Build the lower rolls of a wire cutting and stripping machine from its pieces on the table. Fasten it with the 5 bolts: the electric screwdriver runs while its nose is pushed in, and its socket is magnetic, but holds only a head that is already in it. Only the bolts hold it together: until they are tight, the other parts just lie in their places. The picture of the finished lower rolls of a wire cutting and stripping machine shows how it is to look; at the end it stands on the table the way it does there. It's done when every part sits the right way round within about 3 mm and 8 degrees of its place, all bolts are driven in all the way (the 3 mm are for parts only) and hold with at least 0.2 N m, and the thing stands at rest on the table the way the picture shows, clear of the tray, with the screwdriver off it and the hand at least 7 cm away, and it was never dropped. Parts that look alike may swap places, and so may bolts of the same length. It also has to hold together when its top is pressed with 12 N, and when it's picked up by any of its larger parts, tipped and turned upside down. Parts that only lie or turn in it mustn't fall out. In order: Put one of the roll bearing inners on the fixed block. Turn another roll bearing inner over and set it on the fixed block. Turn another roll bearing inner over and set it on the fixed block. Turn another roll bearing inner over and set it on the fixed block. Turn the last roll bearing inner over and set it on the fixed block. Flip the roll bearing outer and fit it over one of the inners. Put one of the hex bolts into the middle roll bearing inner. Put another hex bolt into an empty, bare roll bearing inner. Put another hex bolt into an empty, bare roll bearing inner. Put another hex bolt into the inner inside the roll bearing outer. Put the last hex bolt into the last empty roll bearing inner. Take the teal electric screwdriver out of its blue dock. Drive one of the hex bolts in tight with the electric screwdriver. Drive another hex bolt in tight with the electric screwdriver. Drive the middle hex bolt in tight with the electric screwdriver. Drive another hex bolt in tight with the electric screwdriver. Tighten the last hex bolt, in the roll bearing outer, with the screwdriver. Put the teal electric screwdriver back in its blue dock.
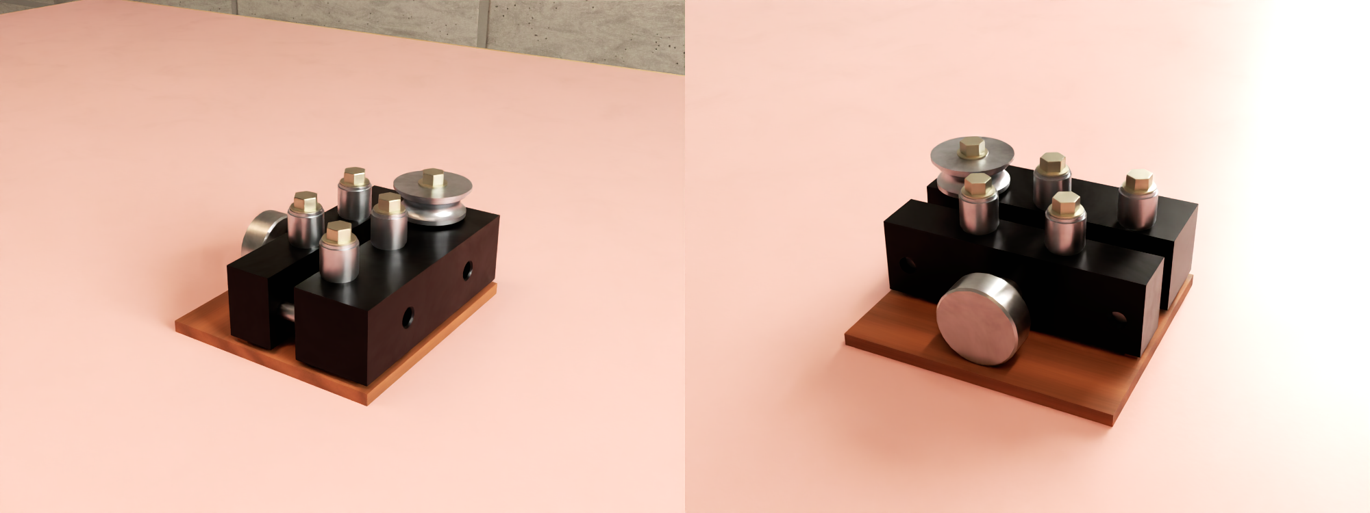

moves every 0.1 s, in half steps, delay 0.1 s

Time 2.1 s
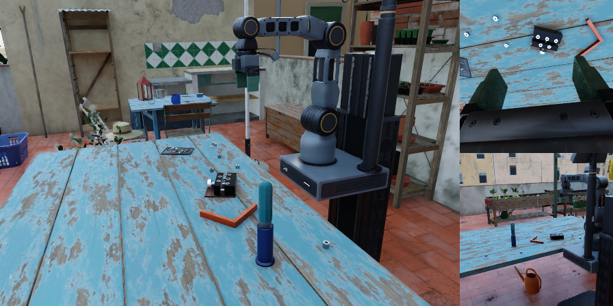C519 R513541533501600501532501405094e591500567

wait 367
R500498500
R500490500e500490500
R500474500e500474500
R500458500e500456500
R500450500e500446500
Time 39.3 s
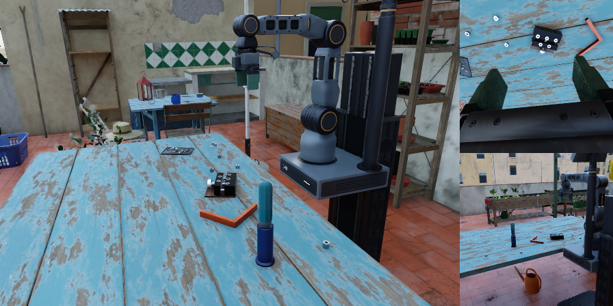C519 R513539533501600501532501405094e591498567

R500444500e500440500
R500448500e500442500
R500460500e500450500
R500476500e500464500
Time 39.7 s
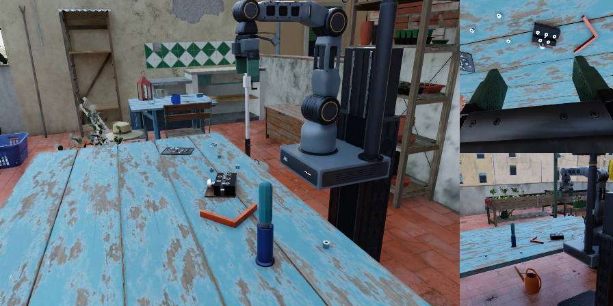C519 R513528533501600501532501405094e591488567

hold
hold
hold
hold
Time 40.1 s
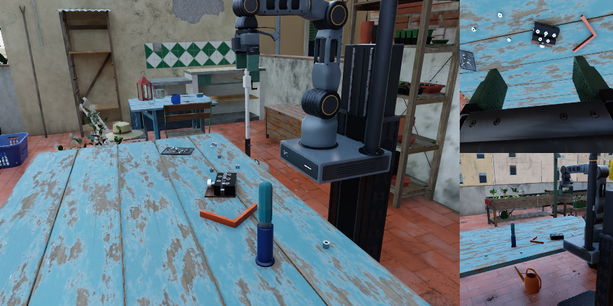C519 R514525533501600501532501405094e591483567

hold
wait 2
R500500498 B498500507
R505500488500496500500 B494500523
R513500471500490500500 B490500542
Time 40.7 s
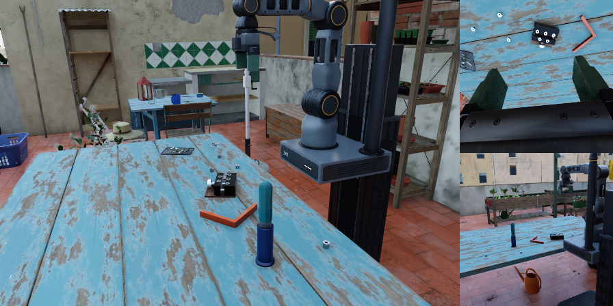C519 R514525532501600501533500406094e591483567

R522498460500486500500 B488499554
R520498466500488500500 B488499553
B490500541
R493500509500504500500 B494500521
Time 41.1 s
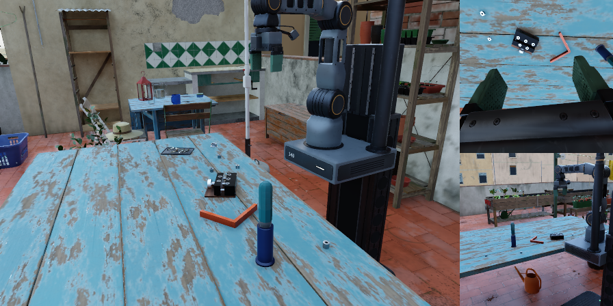C519 R530525515500600501554501416094e596483567

R479502528500510500500 B499500511
R479502526500510500500 B501500517
R495500506500502500500 B501500535
R514498481500494500500 B500500552
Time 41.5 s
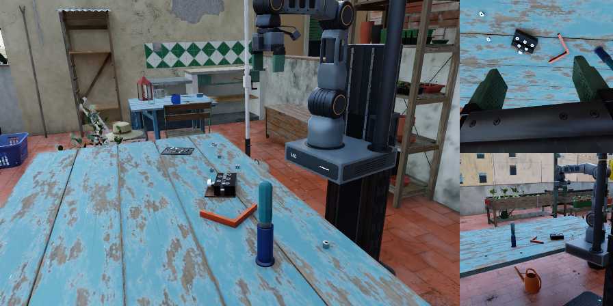C519 R530525516500600501554501416094e597483567

R526498469500488500500 B501500564
R525500471500488500500 B501500570
R520500480500490500500 B501500573
R513500489 B501500571
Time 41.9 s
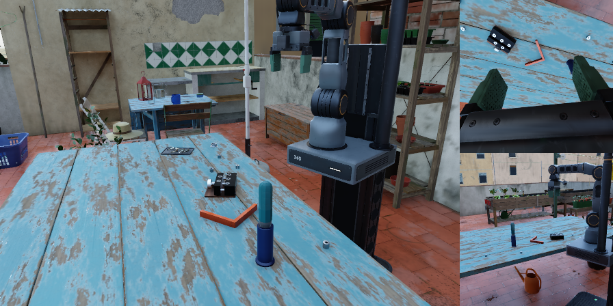C519 R547525498500600501573501432094e597483565

R504500498 B501500564
R491500505500502500500 B501500554
R481500512500506500500 B501500539
R470500517498510500500 B501500522
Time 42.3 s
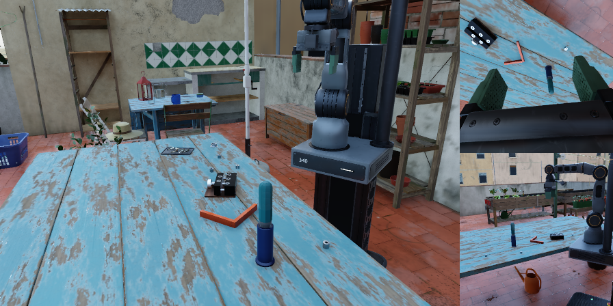C519 R560525488500600501584501446094e598483564

R461500522500514500500 B504500511
R470500519500512500500 B514500517
R490500503500504500500 B529501535
R516502486500494500500 B542502552
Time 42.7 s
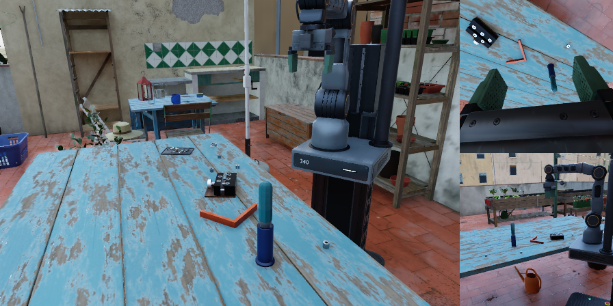C519 R556525487500600501583500444094e598483562

R528502481502488500500 B547502557
R523500488 B542502551
R504498500500498500500 B530501537
R483498510498506500500 B514500517
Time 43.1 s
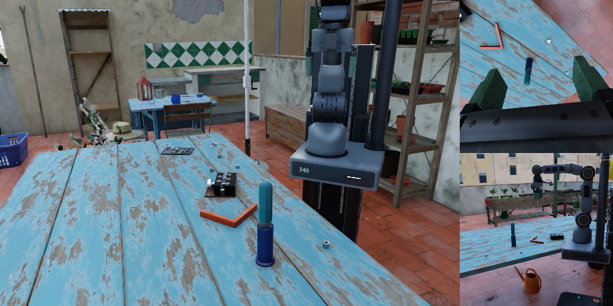C519 R565525463499600501593501463094e590483546

R466498516498512500500
R462498518500514500500
R473500511500510500500
R486502502
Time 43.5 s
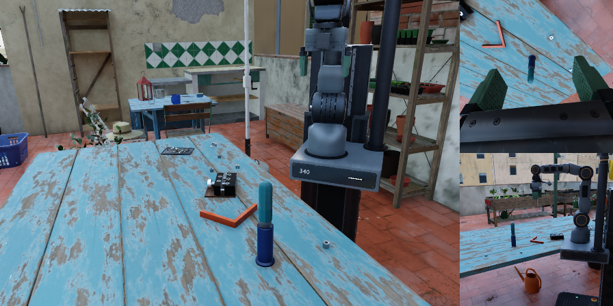C519 R559525463500600501590501457094e589483542

R496500502
hold
hold
hold
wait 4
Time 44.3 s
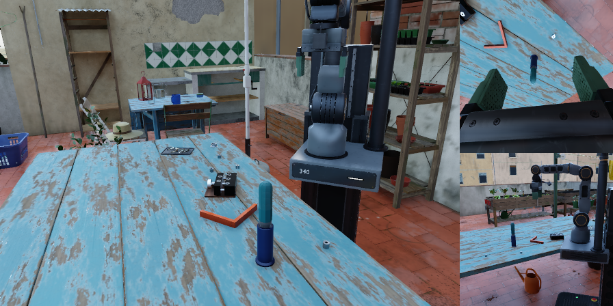C519 R558525464500600501590501456094e589483542

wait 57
R500498502
R495486510
R487474523502502498495
R475476550506502497500
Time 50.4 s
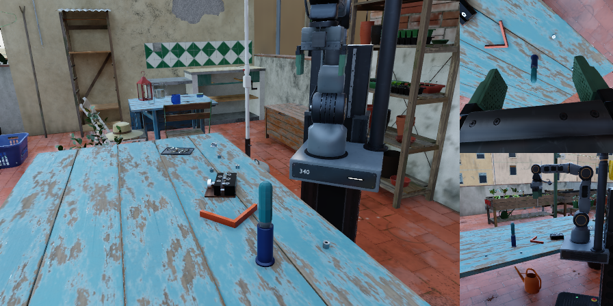C519 R557523465500600501590501456094e589483543

R464490577509502495491
R460508594509502493500
R459522598511504493495
R457530596513504493500
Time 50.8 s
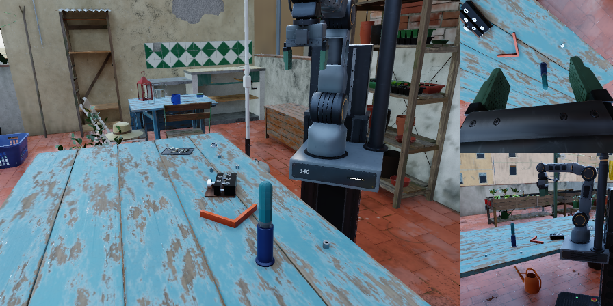C519 R550522481504600506589499454081e593484548

R456532594513504493495
R453530596513504491500
R455530598515504492495
R457528598517504492500
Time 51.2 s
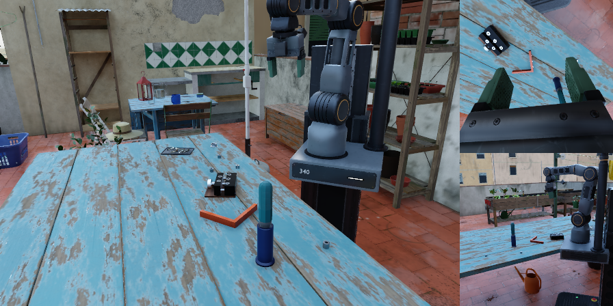C519 R541528501511598514587497451071e599485549

R457528598517504492494
R455528598515504492500
R453530596515504492494
R453532596517506492500
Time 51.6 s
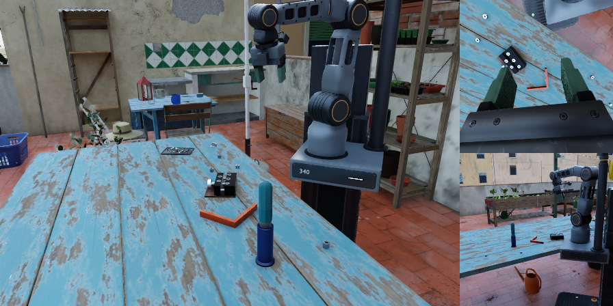C519 R532534521518596523586496448060e601484545

R451536597517506490494
R453536598517504490500
R453534598517504492494
R453532596517504492500
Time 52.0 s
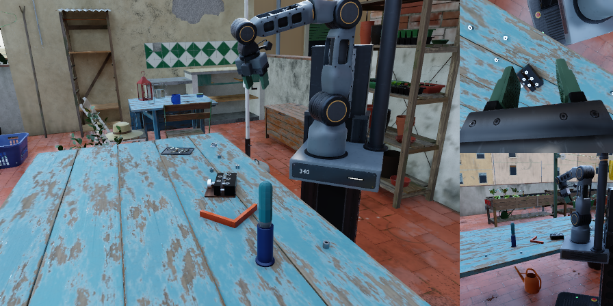C519 R522541541526591532583496445048e593483539

R454532594517504490495
R456542590517504490500
R461554582517504492500
R466572569515504492500
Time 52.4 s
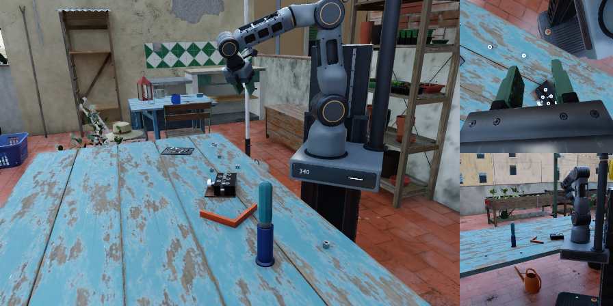C519 R513548559534585541581496441041e580483538

R472590557515504492500
R479600544515504492500
R488604533515502492500
R491606523515502492500
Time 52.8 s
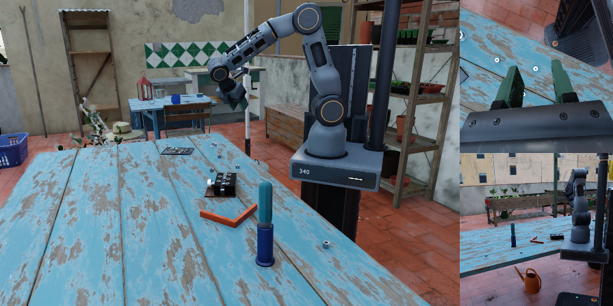C519 R508567570541578548578497438041e564487540

R490608517513502491500
R491608513513504493500
R493608511511504493500
R495606510511502495500
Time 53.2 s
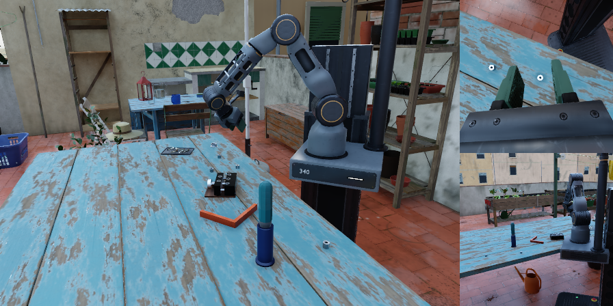C519 R507589574547570554577498436041e547494542

R499604508511502495500
R502594504509502495500
R500578504504502496500
R500554502
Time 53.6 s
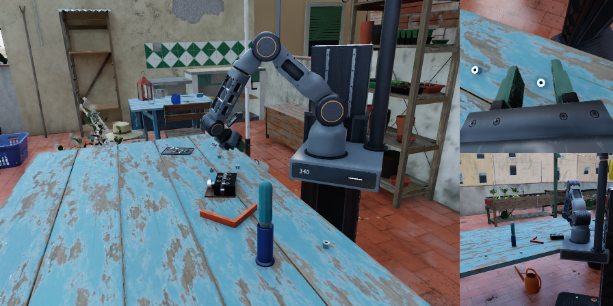C519 R506610575551564557576499434041e531507543

R502536500502500500500
R500518498
hold
R500500500
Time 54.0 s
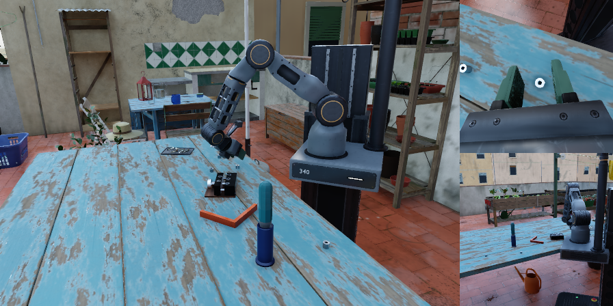C519 R506616575551563558575500434041e526513543

hold
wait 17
R500502500500500500493
R500514500
R500526502500500500487
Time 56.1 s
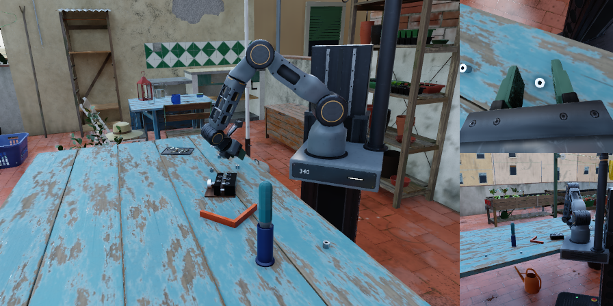C519 R506617576551564558575500434041e526513543

R498536502
R498536502
R500532500
R500524500
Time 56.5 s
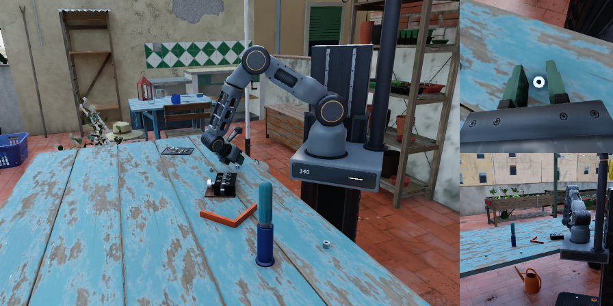C519 R506624576551564558575500434028e522518544

R500516500
R500508500
R500504500
hold
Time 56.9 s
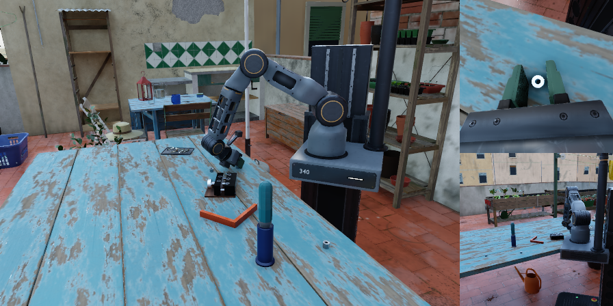C519 R506627576551564558575500434028e521520544

hold
R500500500500500500481
hold
hold
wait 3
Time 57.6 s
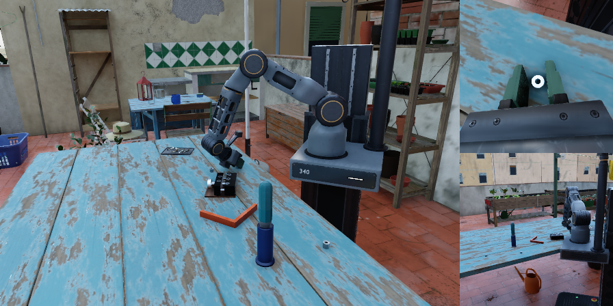C519 R506627576551564558575500434022e520521544

hold
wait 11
R500488498
R500468498
R496454479500498500500
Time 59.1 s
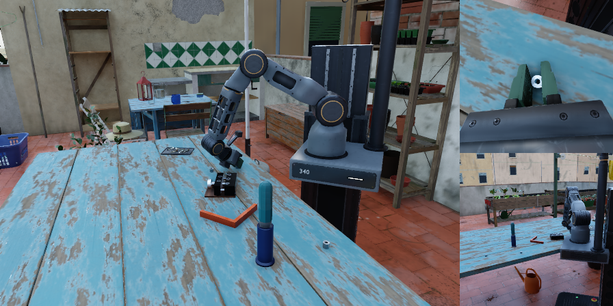C519 R506626576551564558575500434016e521520544

R489448451500494500500
R484452426500492500500
R481460413500490500500
R480466409500490498500
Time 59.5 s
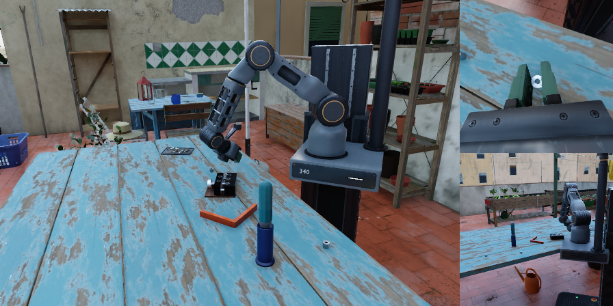C519 R504616567548564560578500437016e525513538

R478468407500488498500
R480470405500490500500
R482474404500490500500
R485484412498492500500
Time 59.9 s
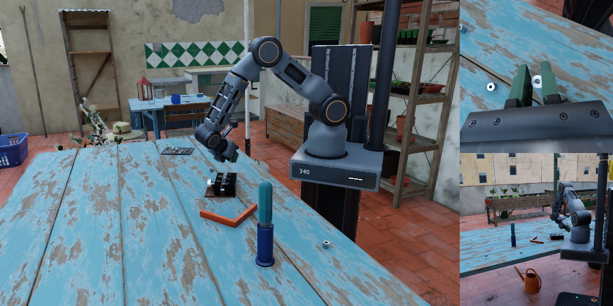C519 R500609548543563564583500444016e529511526

R486500428498494500500
R489512455500496500500
R494522479
R500520496
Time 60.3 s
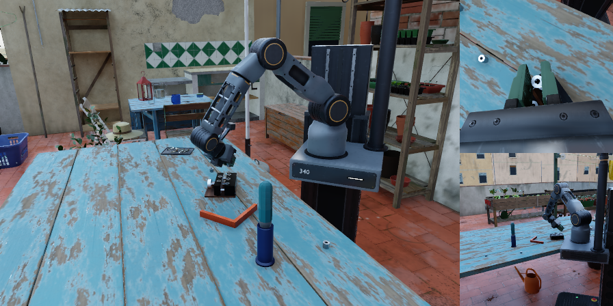C519 R497608532540564566585500448016e529513518

hold
hold
hold
hold
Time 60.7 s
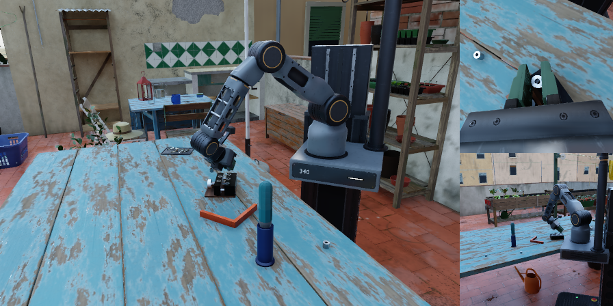C519 R497611532540564566586500448016e528514517

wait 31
R500504500
R500512498
R500516498
R500516500
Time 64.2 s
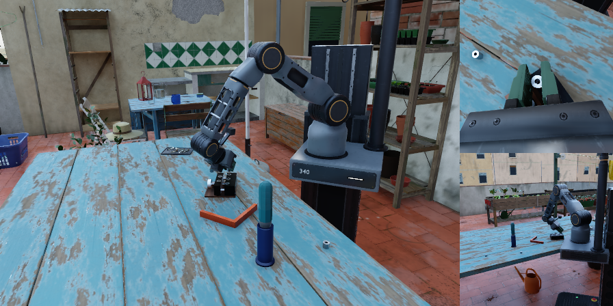C519 R497613532540563566586500448016e528515517

R500512500
R500510500
R500506500
R500504500
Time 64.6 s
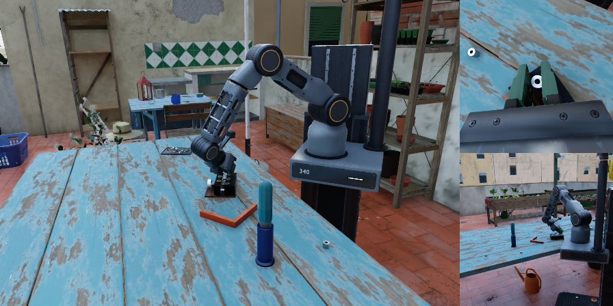C519 R497615532540564566586500448016e526517517

R500504500
hold
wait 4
R500500500500500500515
R500500500500500500508
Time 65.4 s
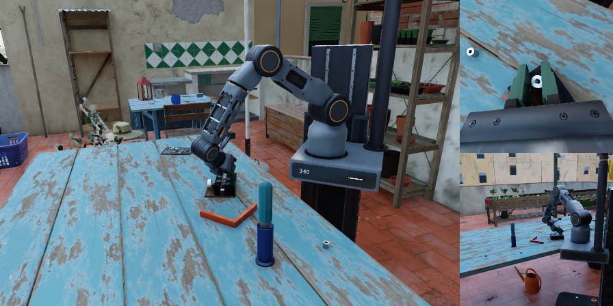C519 R497616532540564566586500448016e526517516

hold
hold
hold
hold
